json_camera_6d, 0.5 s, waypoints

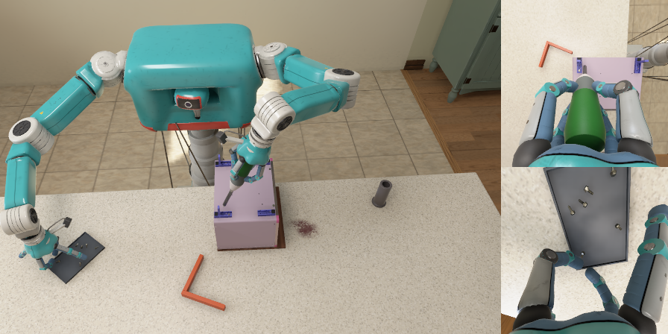R -587 273 1160, 4 65 76, -5 76 -64, 9, tips 0 -11 111, 96 0 109, 0 11 111, -96 0 108. L -22 14 986, -35 62 70, -69 -67 25, 28, tips 0 23 122, 21 0 123, 0 -19 122, -21 0 122. Base. Camera 1088, -1 -65 -76
{"right": {"position": [-0.587, 0.273, 1.160], "rotation": [0.998, 0.012, -0.061, -0.048, 0.763, -0.644], "gripper": 0.009, "thumb": [0.000, -0.011, 0.111], "index": [0.096, 0.000, 0.109], "middle": [0.000, 0.011, 0.111], "ring": [-0.096, 0.000, 0.108]}, "left": {"position": [-0.022, 0.014, 0.986], "rotation": [-0.631, 0.402, -0.664, -0.694, -0.674, 0.252], "gripper": 0.028, "thumb": [0.000, 0.023, 0.122], "index": [0.021, 0.000, 0.123], "middle": [0.000, -0.019, 0.122], "ring": [-0.021, 0.000, 0.122]}, "base": [0.000, 0.000, 0.000]}

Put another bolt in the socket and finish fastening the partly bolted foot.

{"right": {"position": [-0.591, 0.276, 1.160], "rotation": [0.999, 0.037, -0.040, -0.054, 0.761, -0.646], "gripper": 0.009, "thumb": [0.000, -0.011, 0.111], "index": [0.096, 0.000, 0.109], "middle": [0.000, 0.011, 0.111], "ring": [-0.096, 0.000, 0.108]}, "left": {"position": [-0.021, 0.012, 0.986], "rotation": [-0.627, 0.396, -0.671, -0.694, -0.675, 0.251], "gripper": 0.014, "thumb": [0.000, 0.000, 0.109], "index": [-0.018, -0.006, 0.093], "middle": [-0.002, 0.019, 0.091], "ring": [0.018, -0.006, 0.092]}, "base": [0.000, 0.000, 0.000]}
